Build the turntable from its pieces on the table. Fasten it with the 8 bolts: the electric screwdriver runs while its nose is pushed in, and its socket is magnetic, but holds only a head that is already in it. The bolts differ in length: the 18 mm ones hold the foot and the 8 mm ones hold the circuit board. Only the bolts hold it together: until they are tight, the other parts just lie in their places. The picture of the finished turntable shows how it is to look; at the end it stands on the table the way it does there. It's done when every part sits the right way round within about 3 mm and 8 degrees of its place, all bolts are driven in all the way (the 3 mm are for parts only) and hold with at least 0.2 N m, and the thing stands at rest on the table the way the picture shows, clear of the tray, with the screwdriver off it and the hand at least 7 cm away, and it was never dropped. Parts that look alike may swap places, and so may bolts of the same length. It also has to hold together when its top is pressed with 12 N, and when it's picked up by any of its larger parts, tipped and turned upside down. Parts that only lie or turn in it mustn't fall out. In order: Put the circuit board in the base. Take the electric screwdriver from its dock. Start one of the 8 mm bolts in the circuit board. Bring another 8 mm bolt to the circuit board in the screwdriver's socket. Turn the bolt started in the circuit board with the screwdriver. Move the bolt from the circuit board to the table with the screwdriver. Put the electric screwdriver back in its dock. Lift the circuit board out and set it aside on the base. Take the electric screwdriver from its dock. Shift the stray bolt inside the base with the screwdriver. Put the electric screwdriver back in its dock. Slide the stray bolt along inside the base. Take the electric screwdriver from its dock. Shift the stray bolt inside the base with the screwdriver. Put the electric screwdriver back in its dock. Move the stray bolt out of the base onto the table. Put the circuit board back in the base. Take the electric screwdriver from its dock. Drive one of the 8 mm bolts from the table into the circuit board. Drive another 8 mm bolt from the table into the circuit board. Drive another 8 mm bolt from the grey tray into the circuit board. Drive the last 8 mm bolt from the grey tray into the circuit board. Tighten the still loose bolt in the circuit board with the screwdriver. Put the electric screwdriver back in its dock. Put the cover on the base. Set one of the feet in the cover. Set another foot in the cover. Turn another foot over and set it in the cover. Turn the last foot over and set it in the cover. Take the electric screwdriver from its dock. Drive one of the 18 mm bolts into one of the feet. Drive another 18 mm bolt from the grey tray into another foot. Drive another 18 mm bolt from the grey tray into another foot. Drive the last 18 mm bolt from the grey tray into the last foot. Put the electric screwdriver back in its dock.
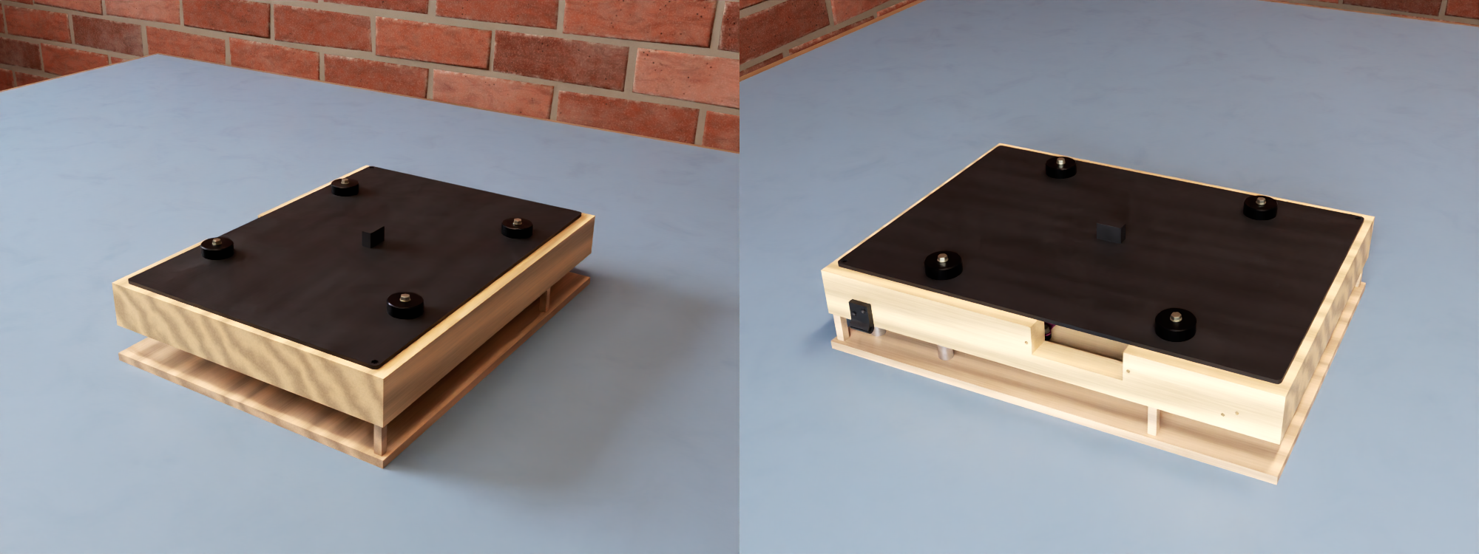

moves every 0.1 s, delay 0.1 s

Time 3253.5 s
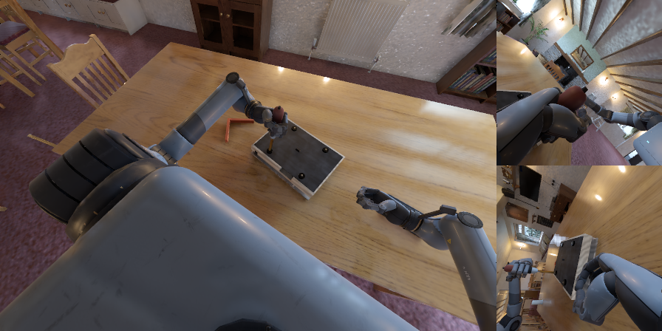C562 R590634291401491508503552586000t517539607i524550609m506544572r487541565e603593190 L523600327510500401401501490000t537442605i524463570m506464570r488468564e434606307 E535562

Li500491486m502492489r500490491
L500503500i500491486m502492489r500490491
L499503499i500491486m502492489r500490491
L499503499i500491486m502492489r500490491
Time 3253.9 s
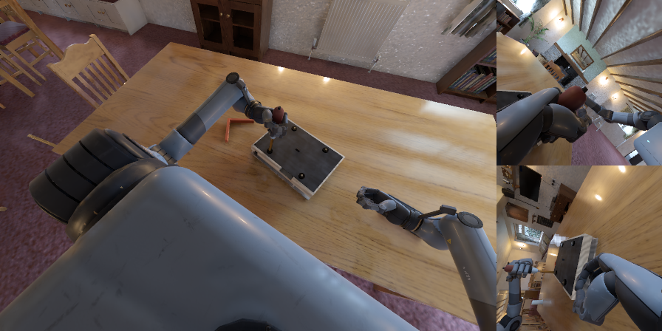C562 R590634291401491508503552586000t517539607i524550609m506544572r487541565e603593189 L523600327510500401401501490000t537442605i524463570m506464570r488468564e434606306 E535562

L500503499i500491486m502492489r500490491
Li500491486m502492489r500490491
L500503500i500491486m502492489r500490491
Li500491486m502492489r500490491
